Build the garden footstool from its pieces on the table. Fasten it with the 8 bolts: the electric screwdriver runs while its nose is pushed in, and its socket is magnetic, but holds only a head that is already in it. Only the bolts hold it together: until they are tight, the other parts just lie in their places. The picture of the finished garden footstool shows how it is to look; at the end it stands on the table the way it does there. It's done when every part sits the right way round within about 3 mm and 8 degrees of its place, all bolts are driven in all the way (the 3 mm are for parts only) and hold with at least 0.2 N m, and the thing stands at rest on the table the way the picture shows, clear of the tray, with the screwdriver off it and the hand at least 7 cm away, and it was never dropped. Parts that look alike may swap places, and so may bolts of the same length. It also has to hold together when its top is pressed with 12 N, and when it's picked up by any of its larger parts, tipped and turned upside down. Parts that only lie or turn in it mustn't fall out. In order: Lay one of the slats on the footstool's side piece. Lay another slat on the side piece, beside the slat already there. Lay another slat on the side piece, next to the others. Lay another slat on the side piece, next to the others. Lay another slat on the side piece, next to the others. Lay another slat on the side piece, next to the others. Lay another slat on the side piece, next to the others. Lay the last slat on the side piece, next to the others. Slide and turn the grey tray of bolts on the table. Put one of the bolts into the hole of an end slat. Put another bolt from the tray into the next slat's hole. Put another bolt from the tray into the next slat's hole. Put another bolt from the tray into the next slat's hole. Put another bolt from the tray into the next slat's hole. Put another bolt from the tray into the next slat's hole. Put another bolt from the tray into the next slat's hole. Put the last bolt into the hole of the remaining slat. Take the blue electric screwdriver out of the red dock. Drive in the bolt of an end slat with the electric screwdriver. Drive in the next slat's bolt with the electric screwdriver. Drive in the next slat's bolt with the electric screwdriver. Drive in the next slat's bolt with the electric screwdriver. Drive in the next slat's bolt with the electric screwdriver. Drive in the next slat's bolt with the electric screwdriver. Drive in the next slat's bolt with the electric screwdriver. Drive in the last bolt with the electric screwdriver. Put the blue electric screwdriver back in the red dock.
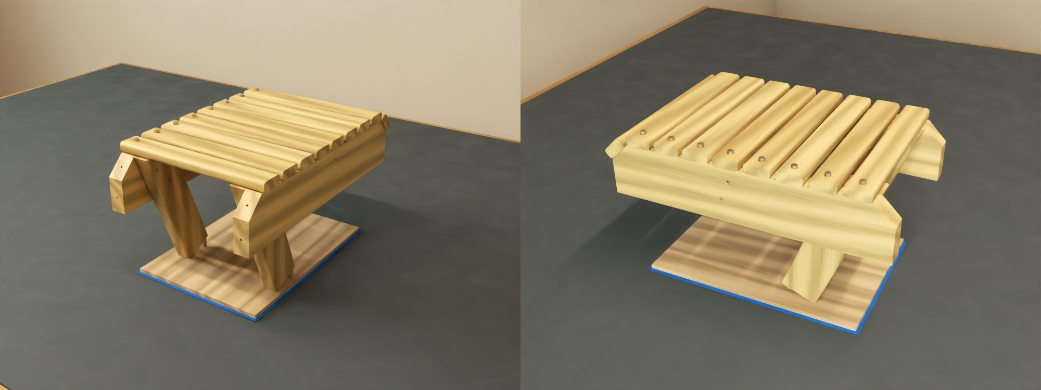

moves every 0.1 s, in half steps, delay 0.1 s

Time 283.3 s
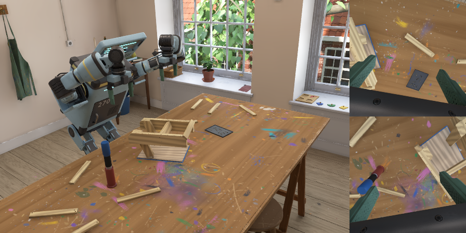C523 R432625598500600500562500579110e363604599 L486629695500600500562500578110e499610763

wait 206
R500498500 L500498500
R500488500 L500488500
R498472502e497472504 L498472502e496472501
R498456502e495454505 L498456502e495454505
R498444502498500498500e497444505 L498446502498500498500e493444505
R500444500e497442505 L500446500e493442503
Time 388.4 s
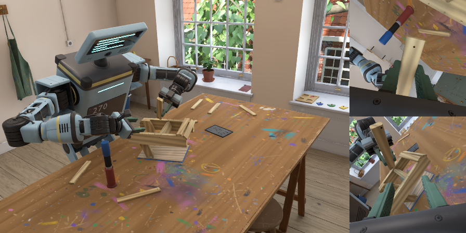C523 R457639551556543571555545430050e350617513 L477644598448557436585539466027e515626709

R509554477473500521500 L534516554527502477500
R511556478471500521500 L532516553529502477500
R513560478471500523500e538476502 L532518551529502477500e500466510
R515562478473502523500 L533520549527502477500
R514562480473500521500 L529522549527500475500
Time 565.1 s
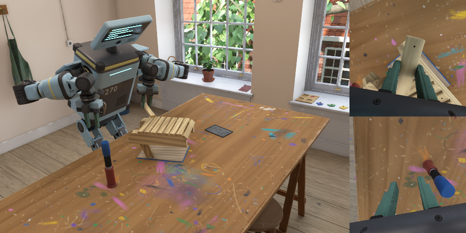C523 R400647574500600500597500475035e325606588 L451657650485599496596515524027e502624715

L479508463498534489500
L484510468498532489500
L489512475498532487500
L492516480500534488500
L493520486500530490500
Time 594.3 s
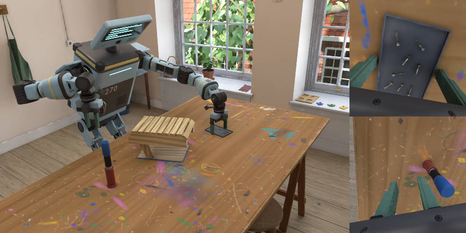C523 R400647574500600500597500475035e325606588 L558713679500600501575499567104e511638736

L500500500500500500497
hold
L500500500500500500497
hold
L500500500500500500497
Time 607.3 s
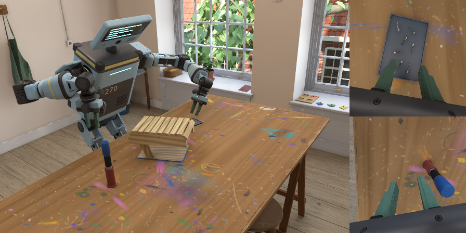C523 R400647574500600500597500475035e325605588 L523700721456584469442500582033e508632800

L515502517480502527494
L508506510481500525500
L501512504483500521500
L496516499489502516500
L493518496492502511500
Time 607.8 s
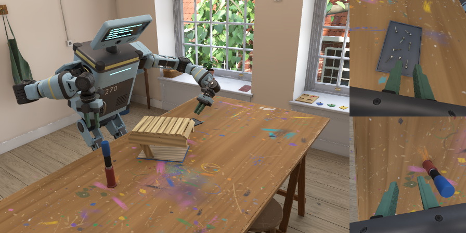C523 R400647574500600500597500475035e325605588 L526702724438566457443500582021e508638796

L493516496496500507500
L496512497
hold
L498502500
hold
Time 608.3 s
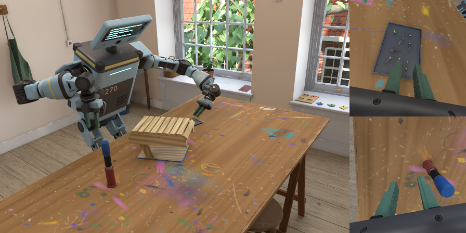C523 R400647574500600500597500475035e325605588 L524705723435561456444500583021e508640795

hold
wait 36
L500502500500500500492
L498506498
L495510495500502500500
L491516494500504500500e504502491
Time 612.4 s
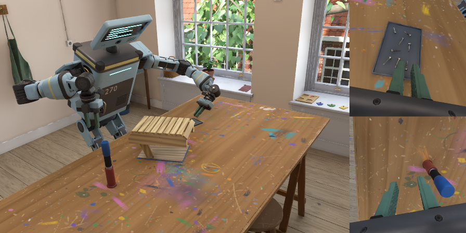C523 R400647574500600500597500475035e325605588 L523706722434562456445500583013e508640794

L489520494
L491518492500502500500
L493514494
L498510498
L502508500
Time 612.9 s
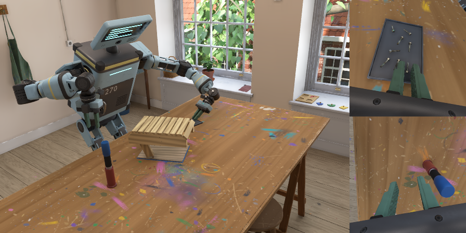C523 R400647574500600500597500475035e325606588 L522710721434562457446500584013e508642792

L500506502
hold
L500502500
L500502500500502500487
hold
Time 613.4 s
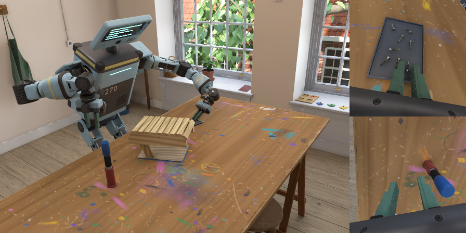C523 R400647574500600500597500475035e325606588 L522711721433561457446500584008e508642792

hold
hold
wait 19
L500496500
L498488502500500498500
L498474500499502494500
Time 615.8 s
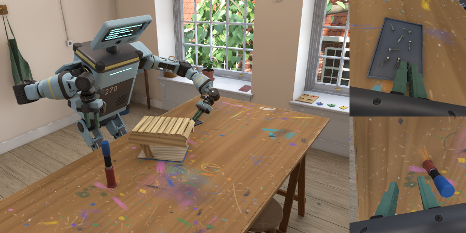C523 R400647574500600500597500475035e325606588 L522710721434562458446500584006e508642793

L496464497500504490500
L491456492501508486500
L486452487502512480500
L480450480503514474500
L471448474502516470500
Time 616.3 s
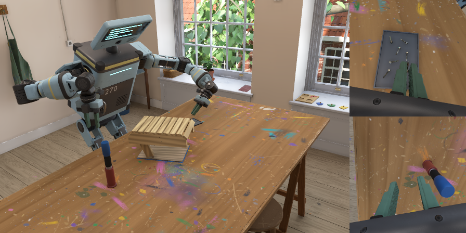C523 R400647574500600500597500475035e325606588 L518696718444575465456508590006e508634798

L460448463502516470500
L454448456502516470500
L449448449504516472500e514476480
L446448444504516472500
L444450444502514472500
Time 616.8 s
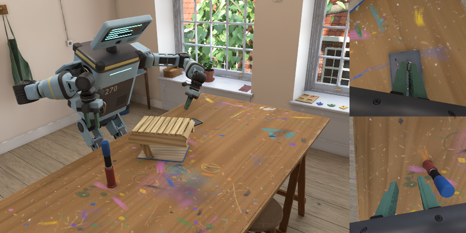C523 R400647574500600500597500475035e325606588 L506683706461588474472516595006e511628795

L442450443501514474500
L438450443503514476500
L437452440503514476500
L437458440501514474500
L435462438501514474500e517472397
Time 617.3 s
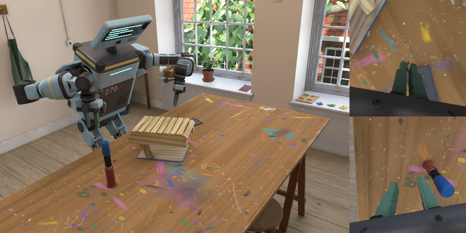C523 R400647574500600500597500475035e325606588 L487669688483597480492519598006e517624775

L435464438503514474500
L433464438503514474500
L431466437501514474500
L429468437501514474500
L433472438502516472500
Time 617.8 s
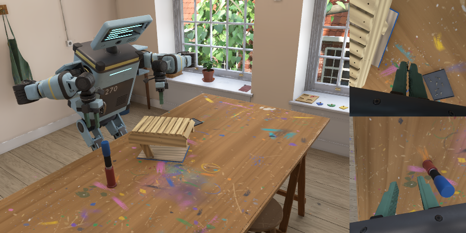C523 R400647574500600500597500475035e325606588 L468659670506598483510516598006e515614741

L439476439502516470500
L444482444502516470500
L449488449502516468500
L456498456502516468500
L463506462502518470500e440466431
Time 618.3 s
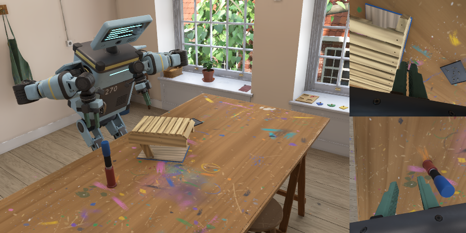C523 R400647574500600500597500475035e325606588 L453656656533593482529508595006e500604712

Re500494500 L475514471502516472500e445460448
L486522481501514476500e453464462
Re500492502 L493526486500510482500
L499530496502506488500
L501516496500504492500
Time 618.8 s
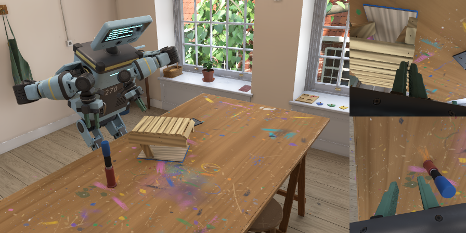C523 R400646574500600500597500475035e325605588 L450662652548586480539501592006e489597702

L500516500
L498508500
hold
L500500500
L500500500502500500500
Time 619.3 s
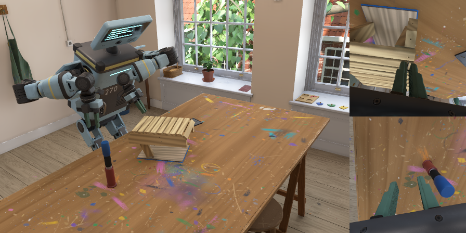C523 R400647574500600500597500475035e325605588 L450664652549585479539500592006e488599701

hold
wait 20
L500502500
L500506500
L500508500
L500508500
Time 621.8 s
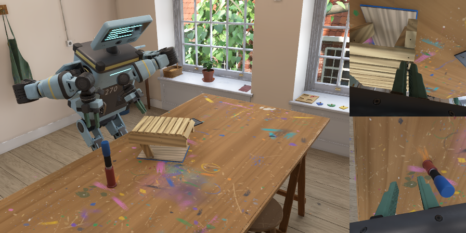C523 R400647574500600500597500475035e325605588 L450665652549585480539499592006e488599701

L500506500
L500504500
L500504500
L500504500
L500504500
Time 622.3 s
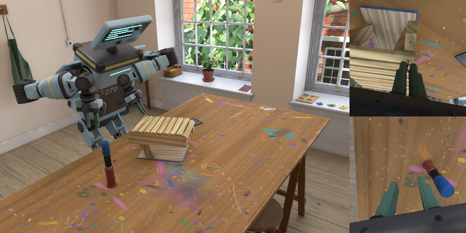C523 R400647574500600500597500475035e325605588 L450666652549585480539499592006e488600701

L500506500
L500508500
L500500500500500500500
hold
hold
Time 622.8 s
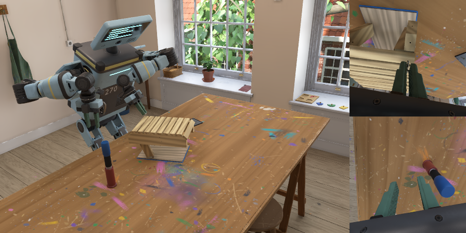C523 R400647574500600500597500475035e325605588 L450666652549585479539499592006e488600700

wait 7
L500498498
hold
hold
L498500500
hold
